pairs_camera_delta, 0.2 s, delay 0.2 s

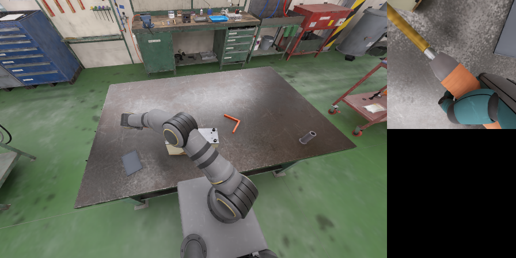R -309 -59 793, -3 -57 82, -26 79 55, 0, tips 30 55 86, 16 30 60, 5 29 59. Base. Camera 1548, 0 -59 -81

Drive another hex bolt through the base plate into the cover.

position x=+3 y=+2 z=+2 rotation rx=-0.2 ry=+0.1 rz=-0.1 thumb thumb_x=-1 thumb_y=+3 thumb_z=-2 index index_x=+2 index_y=+8 index_z=-13 middle middle_x=+0 middle_y=+10 middle_z=-13 | base forward=+0 left=+0 turn_left=+0.0
